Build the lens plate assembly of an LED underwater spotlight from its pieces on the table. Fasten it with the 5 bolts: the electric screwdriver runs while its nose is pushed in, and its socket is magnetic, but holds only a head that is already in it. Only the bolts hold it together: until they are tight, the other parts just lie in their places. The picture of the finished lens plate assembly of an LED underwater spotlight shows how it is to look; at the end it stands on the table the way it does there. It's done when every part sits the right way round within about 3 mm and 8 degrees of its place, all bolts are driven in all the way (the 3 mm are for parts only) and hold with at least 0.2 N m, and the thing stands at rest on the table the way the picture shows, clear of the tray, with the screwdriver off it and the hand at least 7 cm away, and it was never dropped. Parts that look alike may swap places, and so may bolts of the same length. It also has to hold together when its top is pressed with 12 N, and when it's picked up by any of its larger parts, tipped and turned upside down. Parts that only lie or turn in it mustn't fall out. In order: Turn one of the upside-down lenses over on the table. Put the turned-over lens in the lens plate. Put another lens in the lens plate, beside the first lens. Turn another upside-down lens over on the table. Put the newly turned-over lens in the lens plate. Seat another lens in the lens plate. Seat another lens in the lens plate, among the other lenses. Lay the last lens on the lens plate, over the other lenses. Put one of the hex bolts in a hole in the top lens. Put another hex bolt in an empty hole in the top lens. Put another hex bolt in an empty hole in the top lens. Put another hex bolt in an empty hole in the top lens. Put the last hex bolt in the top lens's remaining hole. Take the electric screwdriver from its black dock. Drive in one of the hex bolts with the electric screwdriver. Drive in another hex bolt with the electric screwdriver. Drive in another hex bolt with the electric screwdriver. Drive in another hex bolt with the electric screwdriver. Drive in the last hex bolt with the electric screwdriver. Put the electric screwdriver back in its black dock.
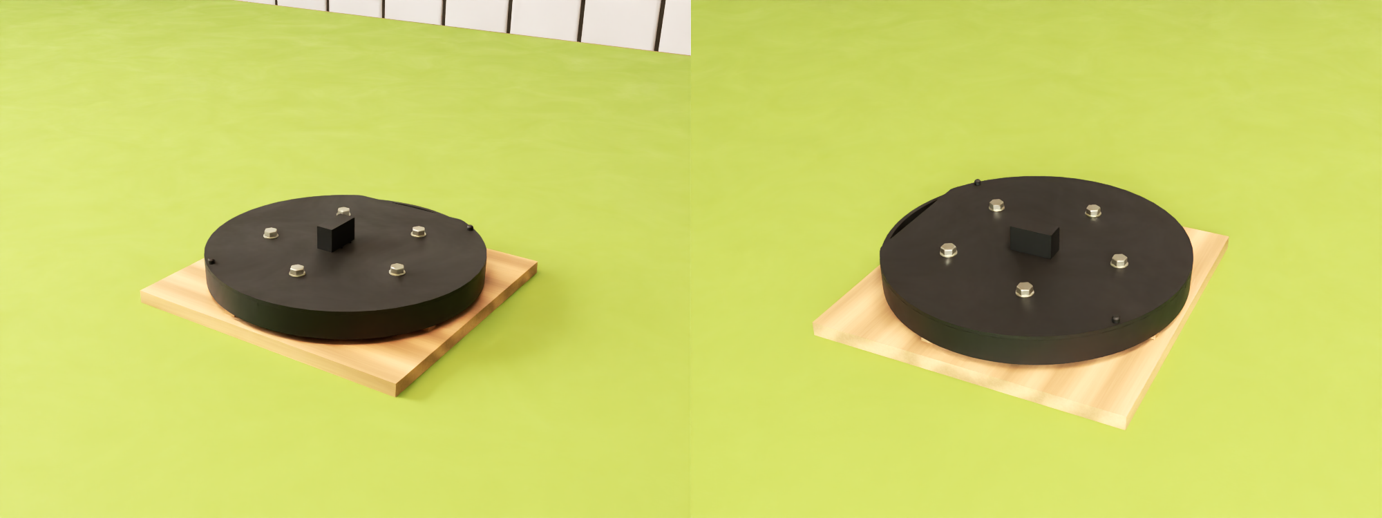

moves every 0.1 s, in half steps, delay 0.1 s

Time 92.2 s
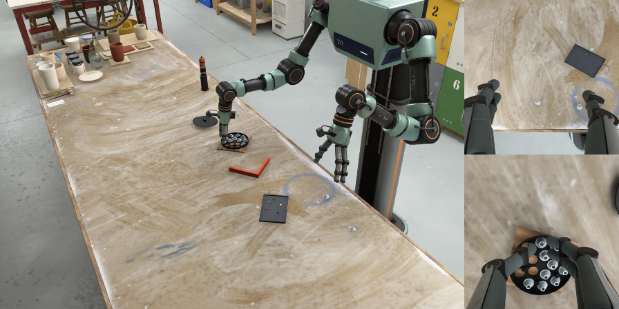C535 R473765671491599508496492600016t500483645i512516647m488516647e551703701 L563712531473593475467516593126t500575645i512426647m488426647e645700562

R501494503500500487500
R501496503
hold
hold
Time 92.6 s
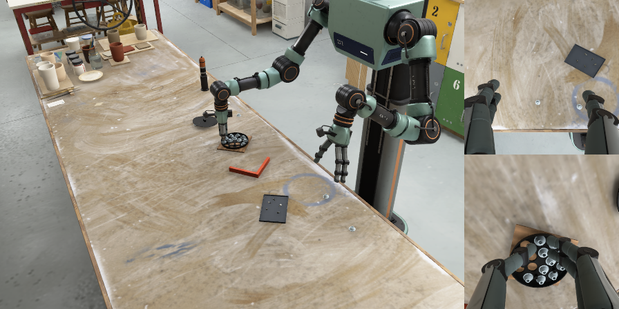C535 R473764672499600509495491600016t500483645i512516647m488516647e546699700 L563712531473593475467516593126t500575645i512426647m488426647e645700562

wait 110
R502496501500498500500
R502490501500492500500
R502482501498480499500
R502470501498464499500
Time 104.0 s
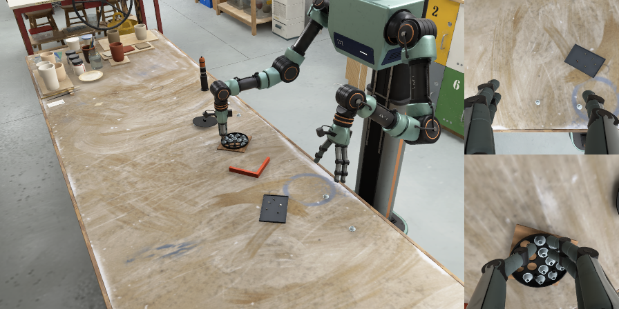C535 R472763672499600509493491599016t500483645i512516647m488516647e546699700 L563712531473593475467516593126t500575645i512426647m488426647e645700562

R501462503498450499500
R504456508498440499500
R506456515498432499500
R507468523499430497500
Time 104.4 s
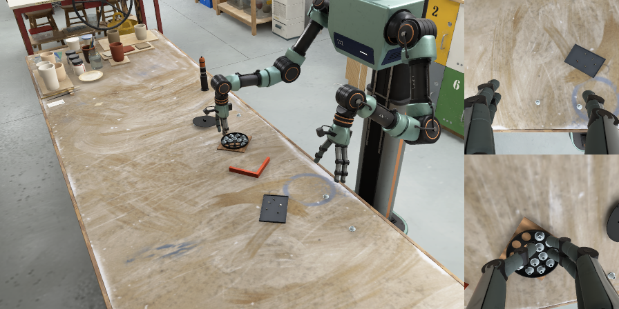C535 R473756672497600506461493592016t500483645i512516647m488516647e547701702 L563712531473593475467516593126t500575645i512426647m488426647e645700562

R509480535499428497500
R510490546499428497500
R512496553499428497500
R511496554499428497500
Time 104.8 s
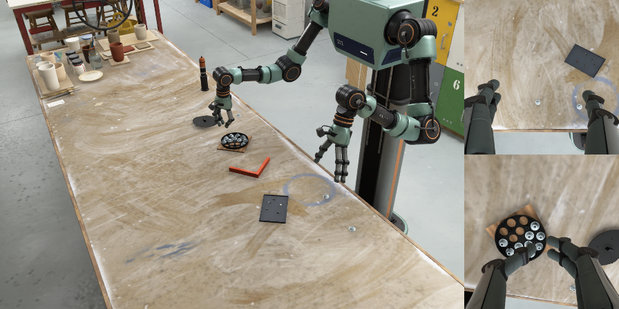C535 R474752678495600503422494562016t500483645i512516647m488516647e549703709 L563712531473593475467516593126t500575645i512426647m488426647e645700562

R512496553499426497500
R510498552499428496500
R508500551499430496500
R510500552499428496500
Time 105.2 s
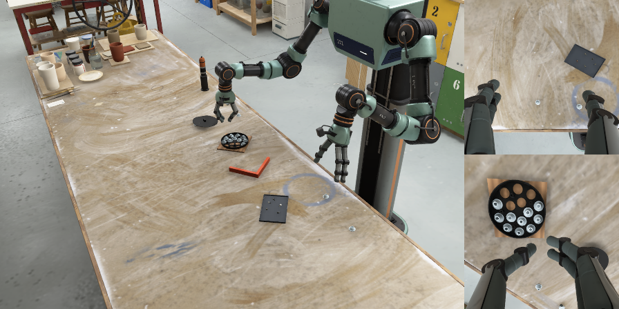C535 R476751689496600501401496515016t500483645i512516647m488516647e551703721 L563712531473593475467516593126t500575645i512426647m488426647e645700562

R512500553501428498500
R511498554501428498500
R512498553501430498500
R514498553501428496500
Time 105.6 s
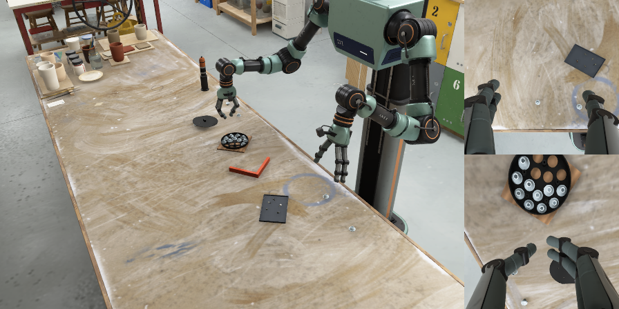C535 R478752700498600500407498464016t500483645i512516647m488516647e552702732 L563712531473593475467516593126t500575645i512426647m488426647e645700562

R513496555503428497500
R512496553503430499500
R512496553503428499500
R514498553503428499500
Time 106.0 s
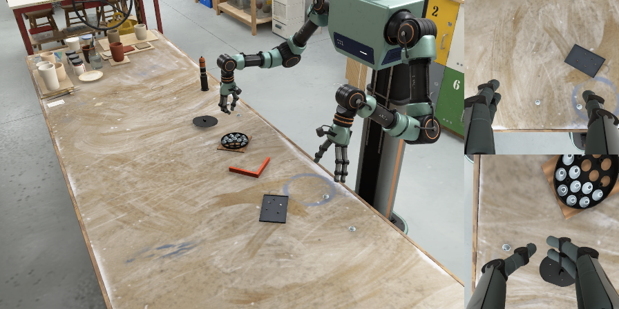C535 R481751711500600501436501423016t500483645i512516647m488516647e553699743 L563712531473593475467516593126t500575645i512426647m488426647e645700562

R514500553503428499500
R513500551503428499500
R511498548503428499500
R511498544503430499500
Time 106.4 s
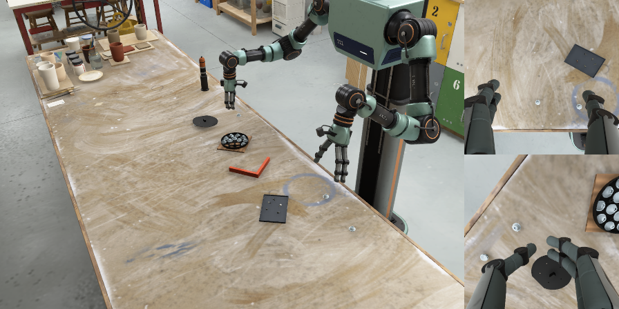C535 R483752722500600503483503402016t500483645i512516647m488516647e555694753 L563712531473593475467516593126t500575645i512426647m488426647e645700562

R510502539502430501500
R507506530502430501500
R506510519502436501500
R504514508502444501500
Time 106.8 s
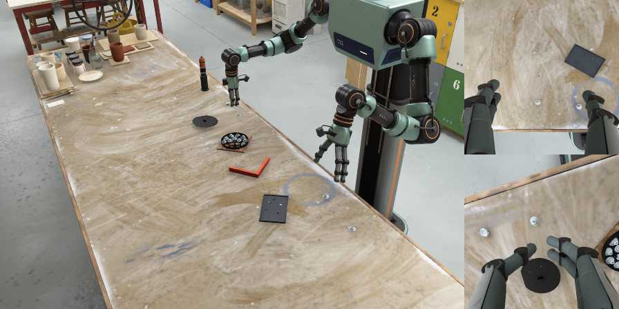C535 R484752730498600504532504405016t500483645i512516647m488516647e557690761 L563712531473593475467516593126t500575645i512426647m488426647e644700562

R503516503502460501500
R502516501502476501500
R502510501502490501500
R502504501499496502500
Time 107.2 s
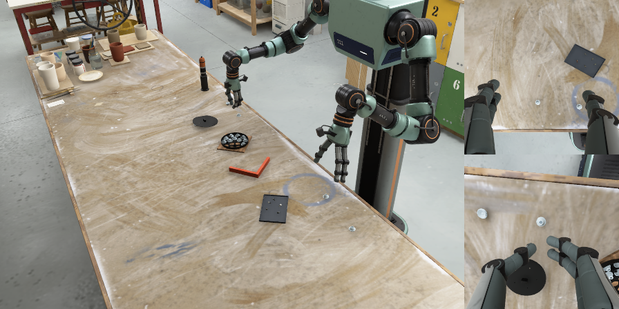C535 R485756731497600504559505420016t500483645i512516647m488516647e559691761 L563712531473593475467516593126t500575645i512426647m488426647e644700562

hold
R502498501500500500500
hold
hold
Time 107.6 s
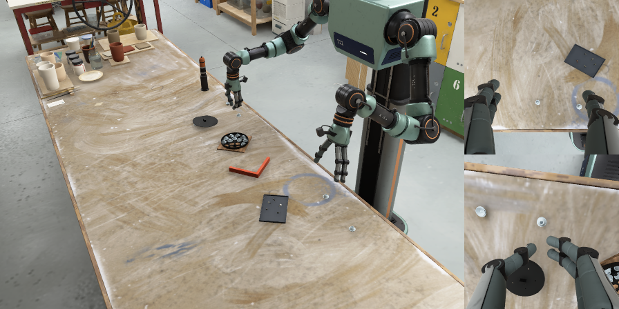C535 R485757731497600504561506421016t500483645i512516647m488516647e559691760 L563712531473593475467516593126t500575645i512426647m488426647e644700562

hold
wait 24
R505504504
R510512508
R518526516
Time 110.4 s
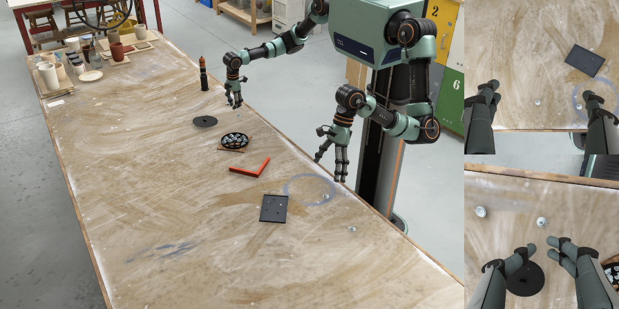C535 R485757731497600504561505421016t500483645i512516647m488516647e559691760 L563712531473593475467516593126t500575645i512426647m488426647e644700562

R524538523
R523542520
R516540514
R510534508
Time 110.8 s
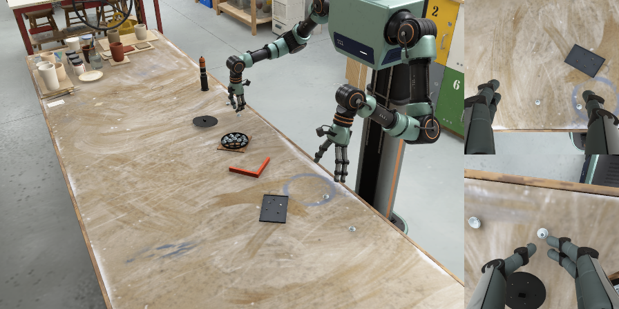C535 R488764734497600504561505421016t500483645i512516647m488516647e562692762 L563712531473593475467516593126t500575645i512426647m488426647e644700562

R506526502
R503518499
R500512500
R500508500
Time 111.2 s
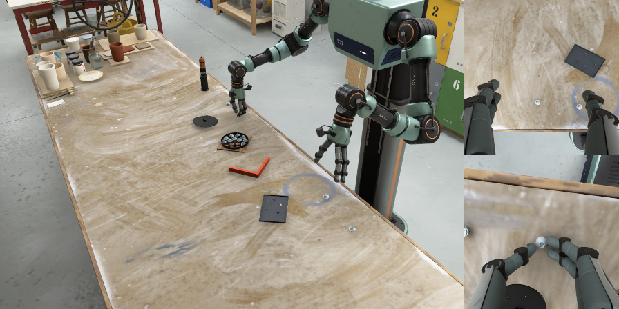C535 R489770735497600504561505421016t500483645i512516647m488516647e564694760 L563712531473593475467516593126t500575645i512426647m488426647e644700562

hold
R502500501
hold
hold
R502500501
hold
Ri500501500
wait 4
